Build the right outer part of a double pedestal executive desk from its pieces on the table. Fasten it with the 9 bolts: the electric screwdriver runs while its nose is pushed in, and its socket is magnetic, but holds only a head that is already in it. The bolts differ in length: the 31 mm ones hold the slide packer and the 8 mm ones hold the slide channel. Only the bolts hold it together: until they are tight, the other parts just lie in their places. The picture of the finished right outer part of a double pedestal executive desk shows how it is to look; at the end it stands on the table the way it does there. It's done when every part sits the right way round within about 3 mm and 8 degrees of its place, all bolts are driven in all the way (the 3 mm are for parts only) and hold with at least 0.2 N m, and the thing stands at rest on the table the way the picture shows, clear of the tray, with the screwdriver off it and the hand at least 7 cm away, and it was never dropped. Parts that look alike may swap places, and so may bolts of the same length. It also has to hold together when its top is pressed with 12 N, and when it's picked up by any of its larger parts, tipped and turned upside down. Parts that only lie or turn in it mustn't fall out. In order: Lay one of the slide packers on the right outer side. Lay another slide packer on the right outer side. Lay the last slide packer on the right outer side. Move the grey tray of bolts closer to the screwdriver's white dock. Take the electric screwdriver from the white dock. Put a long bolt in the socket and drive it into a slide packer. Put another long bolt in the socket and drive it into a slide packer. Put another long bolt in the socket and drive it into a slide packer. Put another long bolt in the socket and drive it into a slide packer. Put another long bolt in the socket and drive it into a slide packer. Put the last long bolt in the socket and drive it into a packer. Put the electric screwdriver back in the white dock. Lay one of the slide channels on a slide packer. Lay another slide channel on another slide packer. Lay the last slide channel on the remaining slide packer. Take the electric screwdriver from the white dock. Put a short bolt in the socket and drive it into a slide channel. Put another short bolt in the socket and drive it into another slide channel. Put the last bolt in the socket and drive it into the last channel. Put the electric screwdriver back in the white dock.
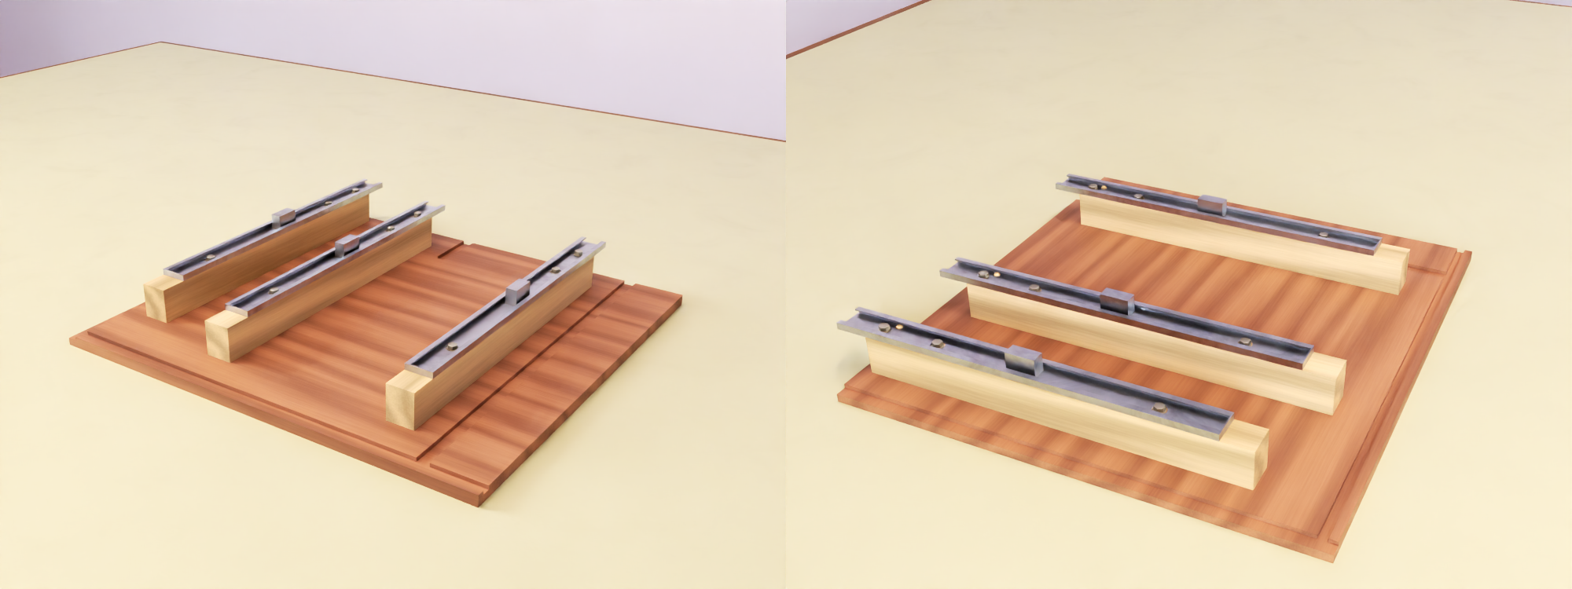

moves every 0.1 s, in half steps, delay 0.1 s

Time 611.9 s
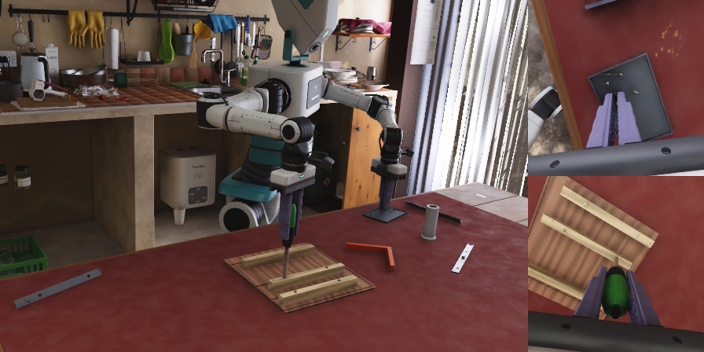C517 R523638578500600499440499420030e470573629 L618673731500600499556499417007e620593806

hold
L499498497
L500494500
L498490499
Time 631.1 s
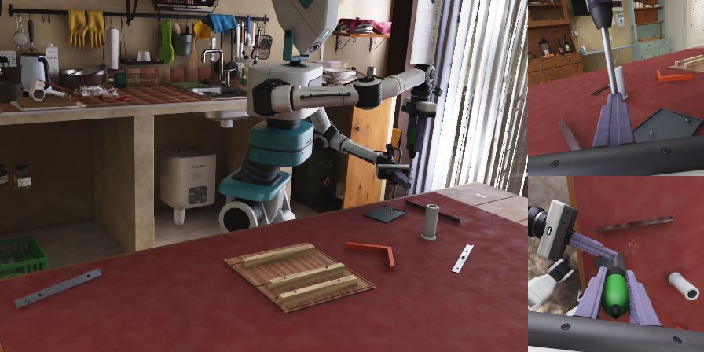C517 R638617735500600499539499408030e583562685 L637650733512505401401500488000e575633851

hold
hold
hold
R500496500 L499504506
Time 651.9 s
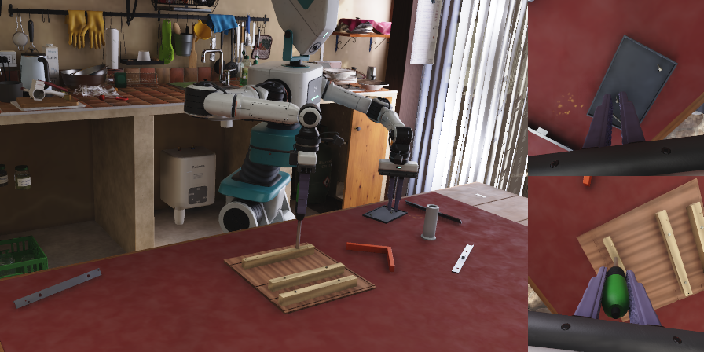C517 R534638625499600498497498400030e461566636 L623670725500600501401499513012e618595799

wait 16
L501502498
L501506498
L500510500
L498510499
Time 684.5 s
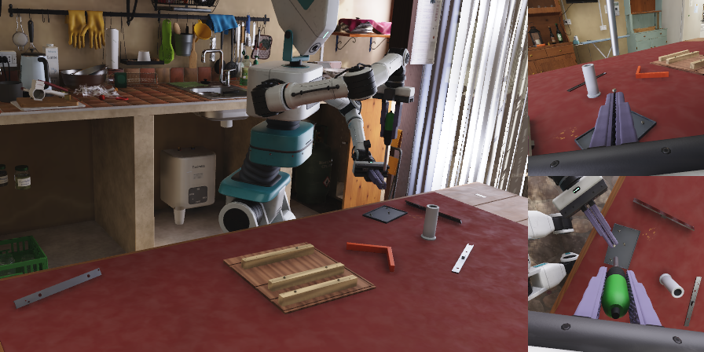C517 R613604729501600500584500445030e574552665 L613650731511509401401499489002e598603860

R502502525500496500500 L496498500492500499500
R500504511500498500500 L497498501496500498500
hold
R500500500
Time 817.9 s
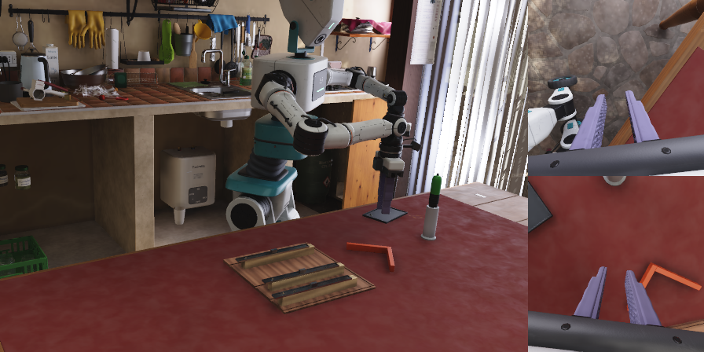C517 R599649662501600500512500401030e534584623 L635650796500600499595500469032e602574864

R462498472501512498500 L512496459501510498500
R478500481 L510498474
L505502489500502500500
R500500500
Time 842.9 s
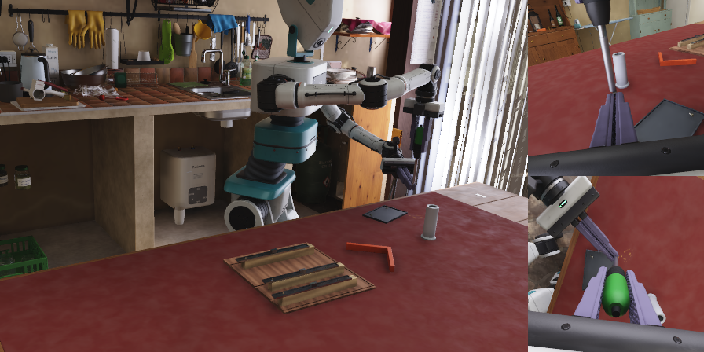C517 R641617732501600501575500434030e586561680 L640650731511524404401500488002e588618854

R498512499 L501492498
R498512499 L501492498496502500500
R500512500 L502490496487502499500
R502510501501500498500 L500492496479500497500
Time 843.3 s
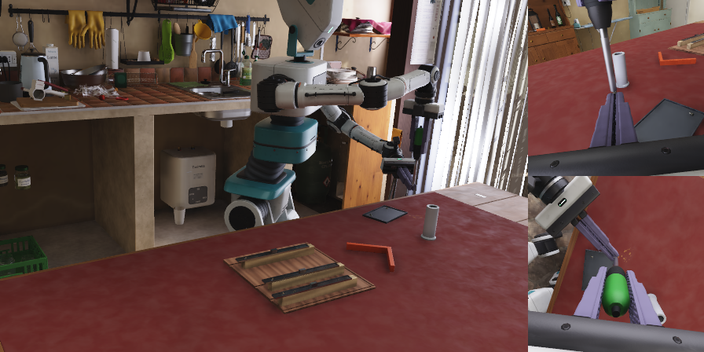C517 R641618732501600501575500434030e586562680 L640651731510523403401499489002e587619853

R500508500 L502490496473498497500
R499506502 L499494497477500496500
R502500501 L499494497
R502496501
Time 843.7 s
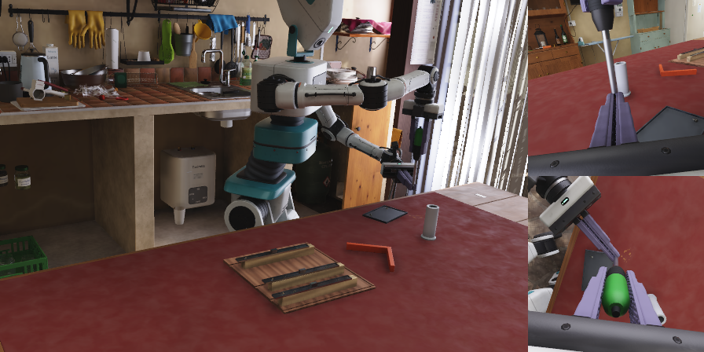C517 R641618731502600501575500434030e586562679 L640650731511509401401501489002e581627849

R501496503 L498496499497500501500
hold
R500502500
L498498499
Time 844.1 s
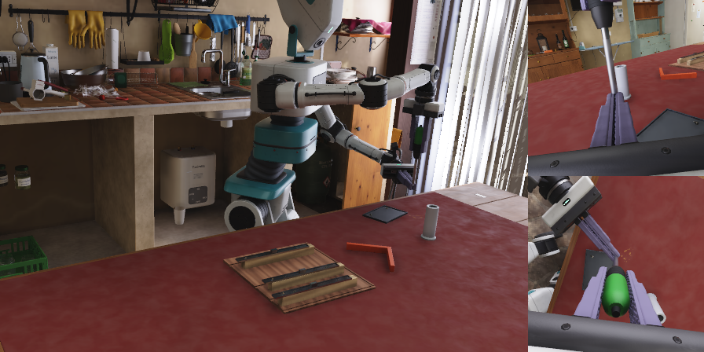C517 R641617732501600501575500434030e586561680 L640650730511508401401500489001e581627848

hold
hold
hold
R502502501
hold
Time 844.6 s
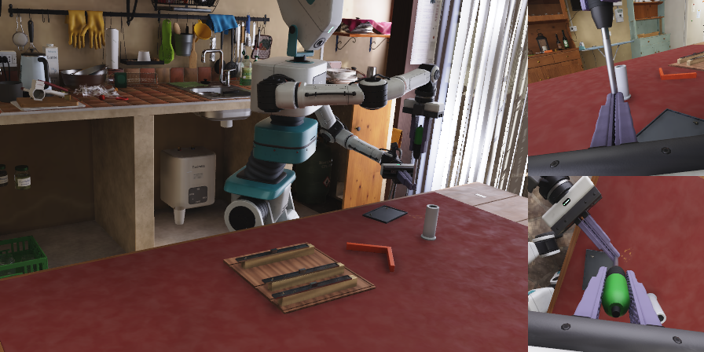C517 R641617731501600501575500434030e586561680 L640650730511508401401500489001e581627848

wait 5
L500498500498500499519
hold
L498500499
hold
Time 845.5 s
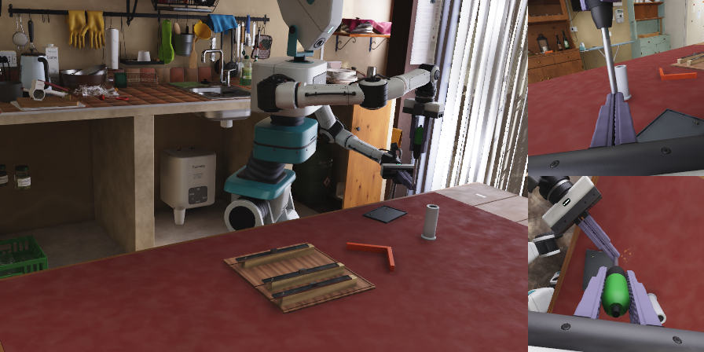C517 R641617731502600501575500434030e586561679 L640649730511507401401500489016e580628848

R500498500
R500494500 L499504506
R499492497 L498504514
R494492489500502500500 L498504519502500501500
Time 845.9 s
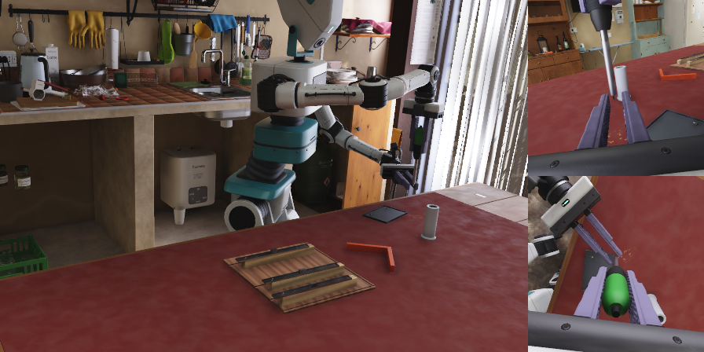C517 R641617731502600502575500434030e586561679 L640650731511507401401500489020e580627849

R486494478500504500500 L496506518504500502500
R476496461500508500500 L497506516505500502500
R467496443501512503500 L498506514507500503492
R459498426501516503500 L498508510511500505500
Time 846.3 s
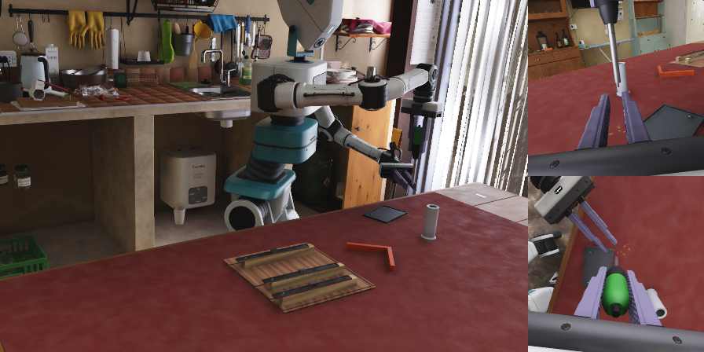C517 R637616725502600501572499431030e583562669 L640651735511510401401499489020e580625852

R455502416499518502500 L498508505515498507500
R451504410499520502500 L498508504518498508500
R449502409499520502500 L498508499520500509500
R448502411499518502500 L498508495522498510500
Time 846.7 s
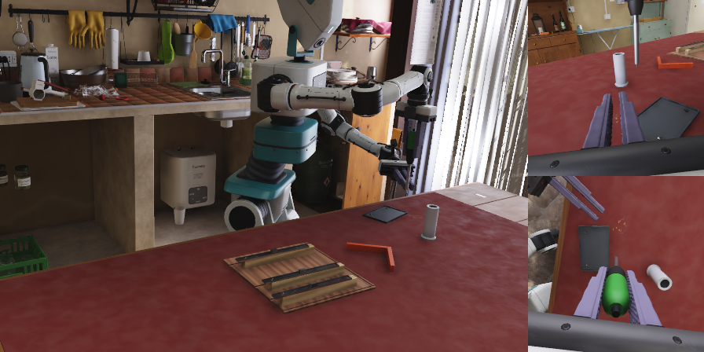C517 R627617706502600501562500421030e573563649 L639653736511523403401495488012e585618857

R447502412499518502500 L498508495522498510500
R447502412499520502500 L497508497522498510500
R447502412499520502500 L497508497522498510500
R446504412499520502500 L495506496522498510500
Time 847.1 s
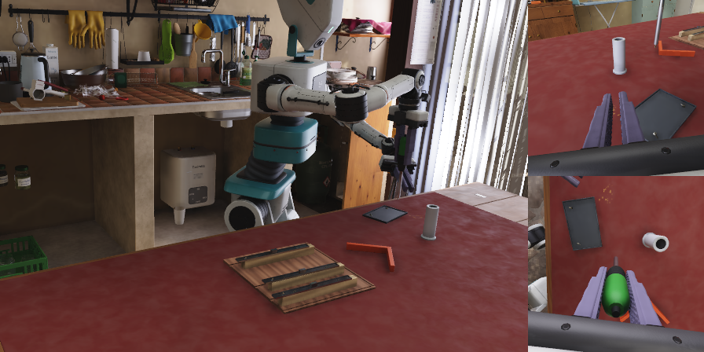C517 R615617687502600501549500413030e558565634 L639654735510539408402490485012e595607858

R445504413500520500500 L495508498522496510500
R445502413500518500500 L494508499522496510500
R445500413499518502500 L494508499524496511500
R447500414499518502500 L494508499524496511500
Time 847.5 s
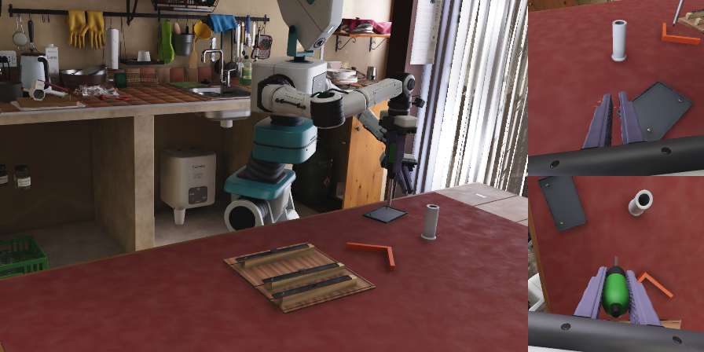C517 R603618667503600501536500407030e540567623 L638656735510554416403486480012e603597856

R447500414499520502500 L492508499522496510500e526476481
R445502413499520502500 L490508498523494508500
R445502413500518500500 L489506500523494508500
R445502413500518500500 L488508501522494510500
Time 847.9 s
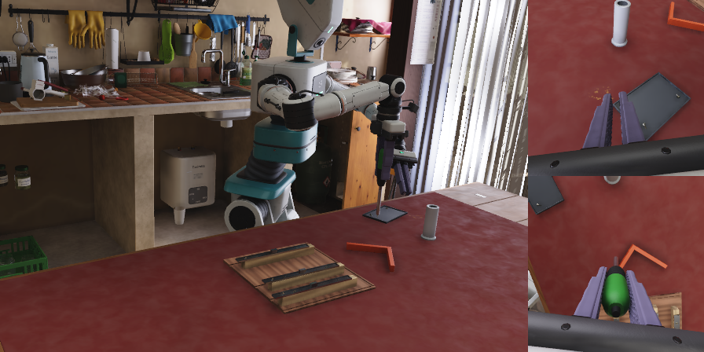C517 R591619648502600501522500402030e520568617 L636658734509568427405484474012e608593852

R444500415499520502500 L488506501522494510500
R443500417499520502500 L488506501523494508500
R441502416499520502500 L488506501523496508500
R440502418500518500500 L488504503524496506500
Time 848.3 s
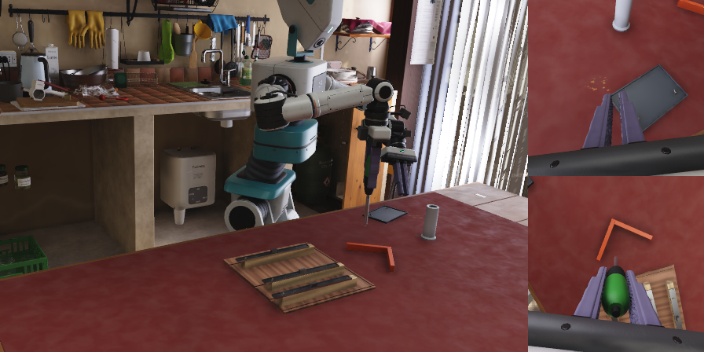C517 R579620629502600501507500400030e503568617 L634659735507580440407483466012e612592846

R441502421498518499500 L488504503522494505500
R442502423497520501500 L486506502522492505500
R441502421499520502500 L485506504524494506500
R440502418500518500500 L485504504524494506500
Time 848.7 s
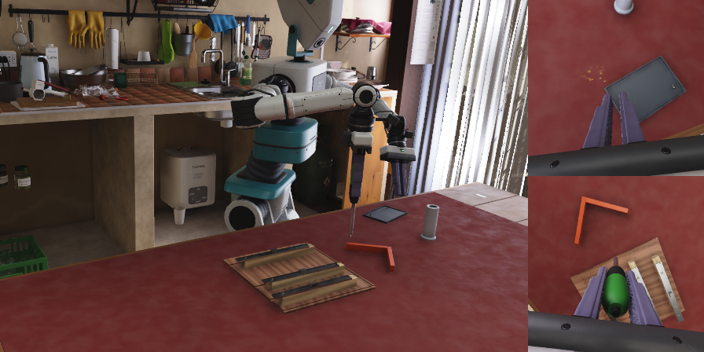C517 R566620611502600500492500400030e490568619 L631660735506589455410485459012e617590838

R438500419500518500500 L483504503524492506500
R437500421499520502500 L482504505522492505500
R438502424497520501500e471504511 L481504507522494505500
R438502424498520499500 L481504507522494505500e515488456
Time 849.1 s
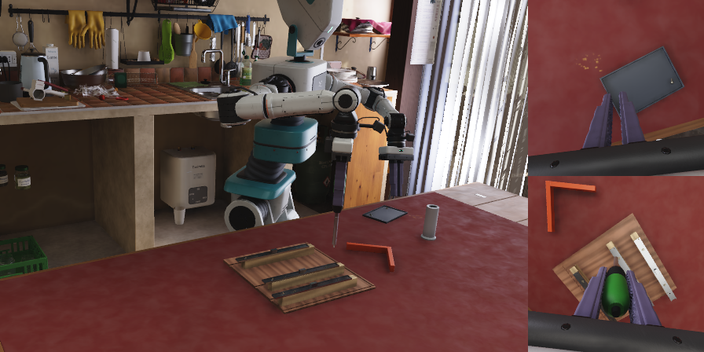C517 R552621593501600500478501403030e482567622 L627661736504596471413489452012e620589829

R437502421498520499500e483502508 L482502505522492505500
R437502421499518502500 L484504506523494504500
R437500421499518502500 L481508507523494504500
R439500422498518499500 L485508504518494504500
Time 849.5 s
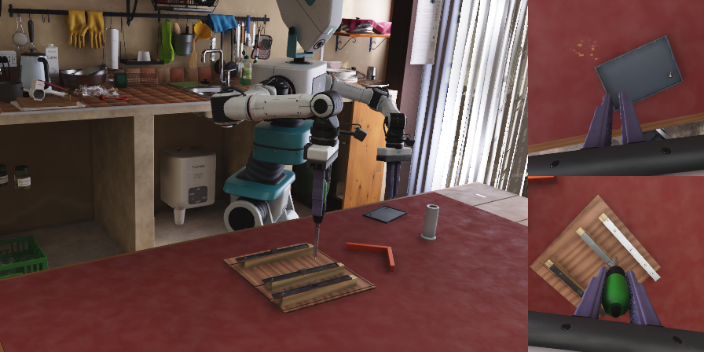C517 R538622576501600500464501407030e481568623 L623662738501599488416494446012e623587820

R436502423497518501500 L488514503514496502500
R443508432497518501500 L491516505511496500500
R457518445497514501500 L494518504508496501500
R469524462497508501500 L497516503
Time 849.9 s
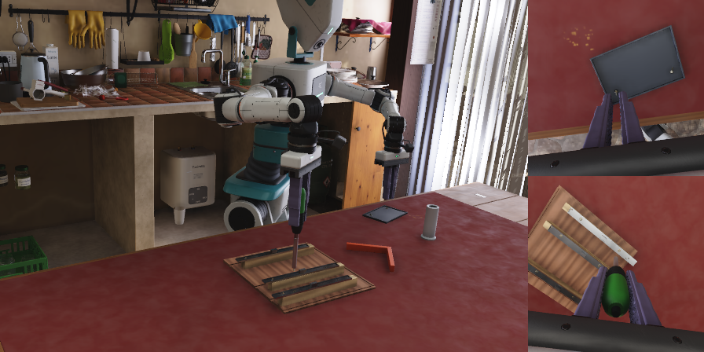C517 R525624560502600499451500413030e483568622 L621665738500600498418499442012e623588814

R484530477499504502500 L497516501502500501500
R494530489 L499514502
R500524496 L499512502
R499518502500502500500 L499510502
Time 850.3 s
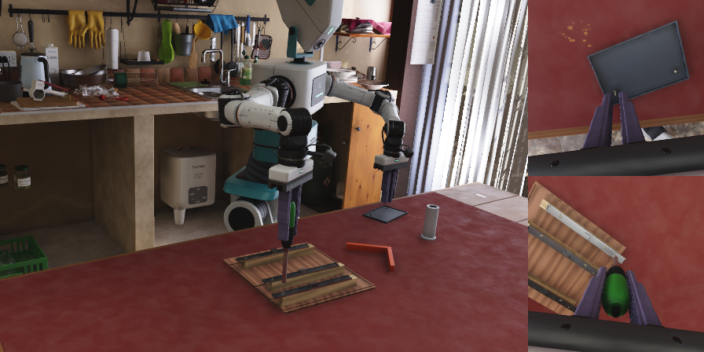C517 R521630555501600499449500414030e485568621 L620668739499600500419499442012e623590814

R501512503 L500508500
R500508500
R500506500 L500504500
hold
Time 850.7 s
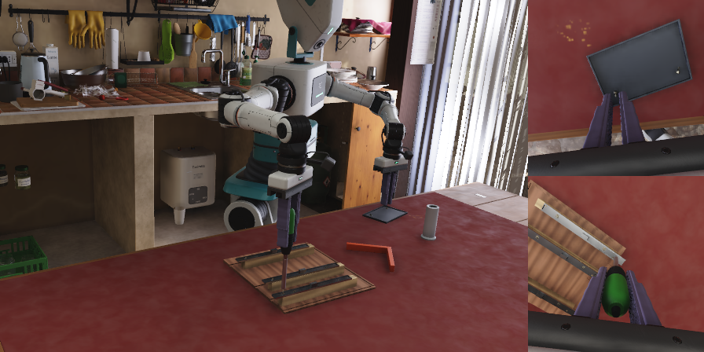C517 R521633555501600499448500414030e485568621 L620670739500600500419499442012e623590813

hold
R500498500
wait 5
R499500502
R499502502
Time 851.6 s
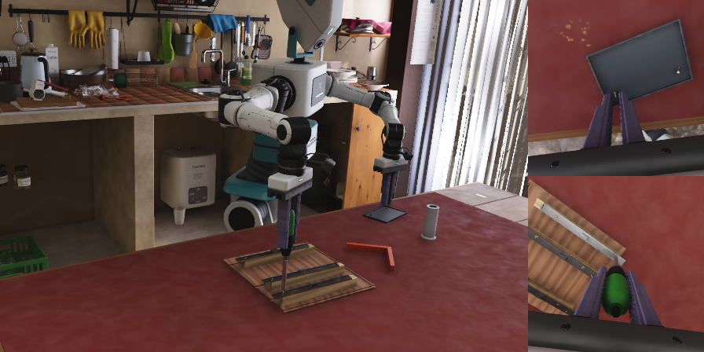C517 R521634555501600499448500414030e485568621 L620670739500600500419499442012e623590814

R499502502
R502502501
R500502500
R500502500
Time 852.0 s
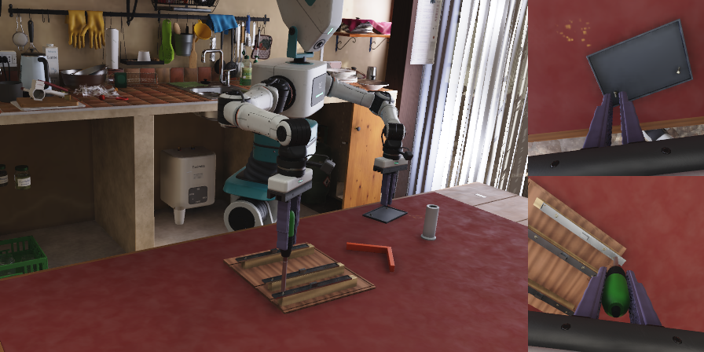C517 R521635555501600499448500414030e484568621 L620670739500600500419499442012e623590814

R500502500
hold
hold
R500500500
R500502500
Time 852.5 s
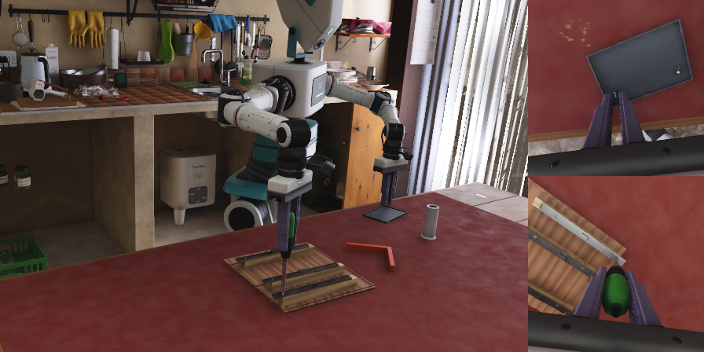C517 R521635555501600499448500414030e485568621 L620670739500600500419499442012e623590814

hold
R500500500
R500498500498500499500
hold
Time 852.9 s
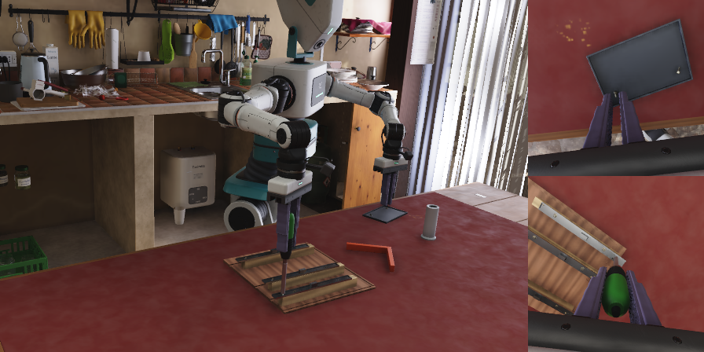C517 R521636555501600499448500414030e484568621 L620670739500600500419499442012e623590814

hold
hold
R502502501
R502508501
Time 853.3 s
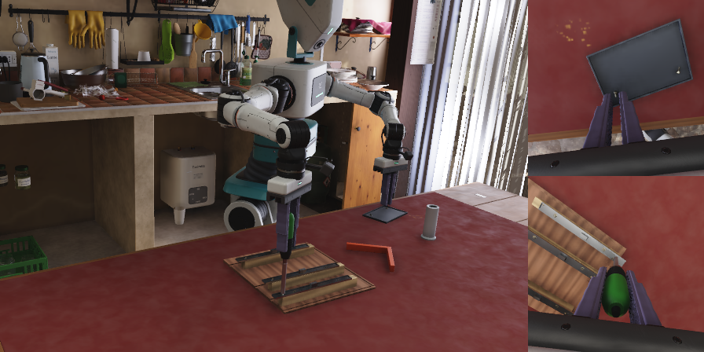C517 R521636555501600499448500414030e484568621 L620670739500600500419499442012e623590813

R502512501
R501514498
hold
hold
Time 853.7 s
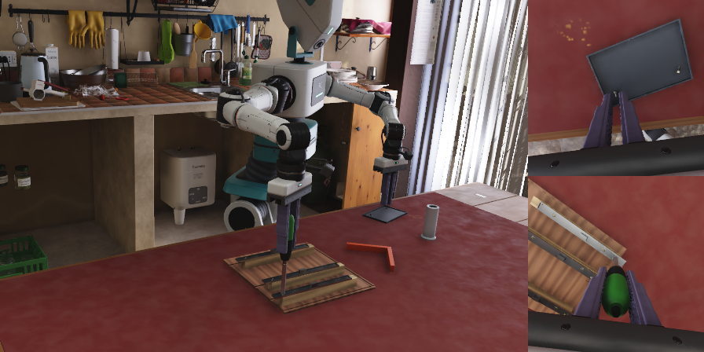C517 R521637556501600499448499415030e484568621 L620670739500600499419499442012e623590814

R503510499
hold
hold
hold
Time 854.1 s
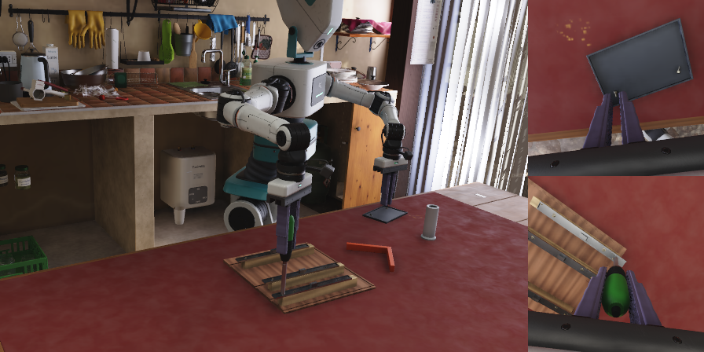C517 R521637556501600498448499415030e484568621 L620670739500600499419499442012e623590813

hold
hold
hold
hold
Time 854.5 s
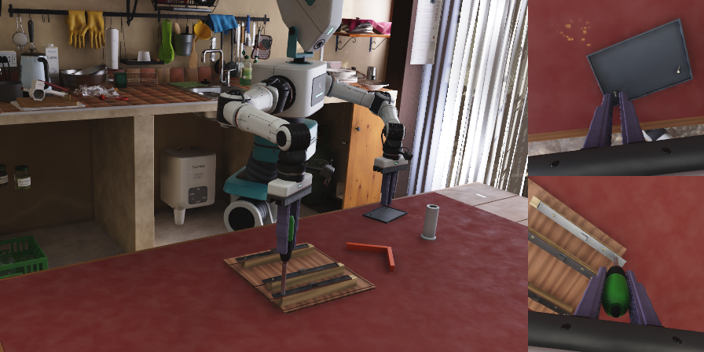C517 R521637556501600498448499415030e484568621 L620670739500600499419499442012e623590813

hold
R504510500
hold
R504508500
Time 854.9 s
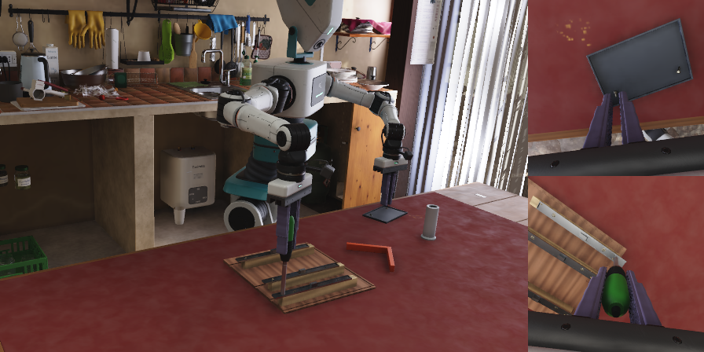C517 R521637556500600498448499415030e484568621 L620670739500600499419499442012e623590813

hold
hold
hold
hold
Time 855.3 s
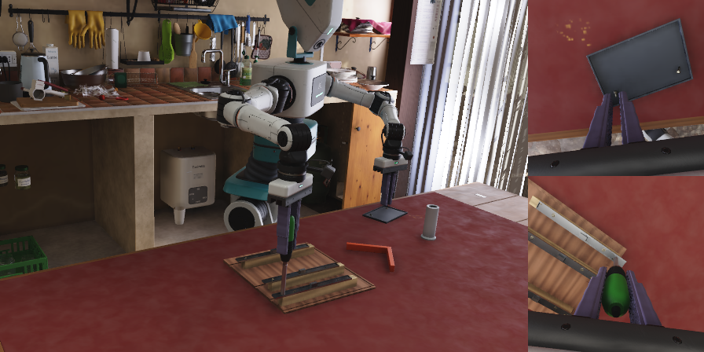C517 R521637556500600498448499415030e484568621 L620670739500600499419499442012e623590813

R503510499
hold
hold
hold
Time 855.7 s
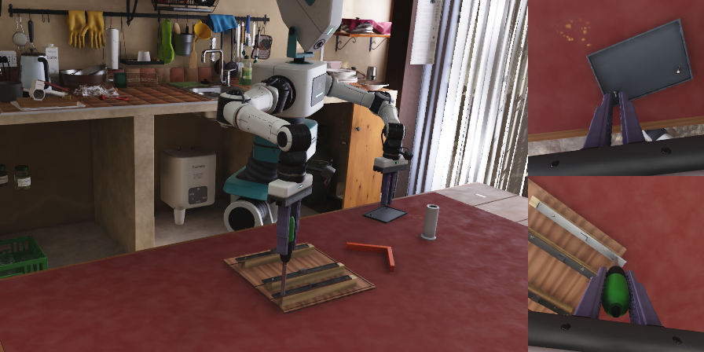C517 R521638556500600498448499415030e484568621 L620670739500600499419499442012e623590813

hold
hold
hold
hold
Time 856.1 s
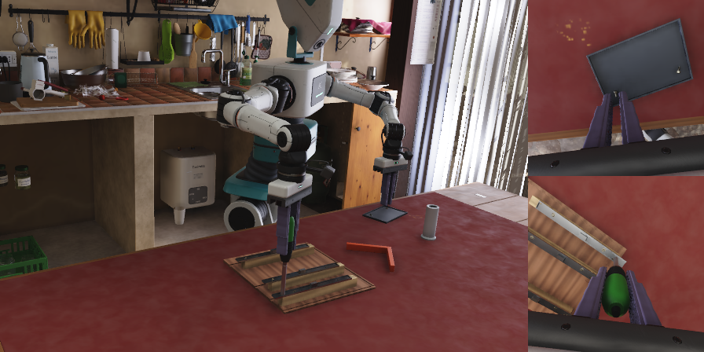C517 R521638556500600498449499414030e484568621 L620670739500600499419499442012e623590813

hold
hold
hold
hold
